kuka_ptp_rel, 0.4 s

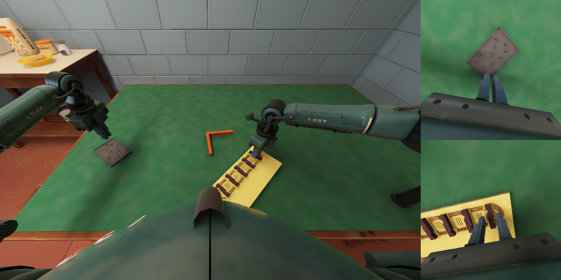R joints 85 43 -103 99 -96 74 12, 459 -193 39, -1 1 -100, 71 -70 -1, 24. L joints 60 59 -53 83 -107 99 104, 495 412 110, 0 0 -100, 100 -7 0, 8. Torso joints 341. Base. Head 0 48. Camera 108 0 508, 67 0 -74, 0 -100 0

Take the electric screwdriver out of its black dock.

R: PTP_REL {A1 4.85, A2 7.37, A3 2.27, A4 5.84, A5 3.39, A6 5.09, A7 -9.21}
R: GRIP(69.6)
L: PTP_REL {A1 -4.51, A2 1.25, A3 -2.01, A4 -2.50, A5 -0.48, A6 -7.10, A7 -18.71}
L: GRIP(8.8)
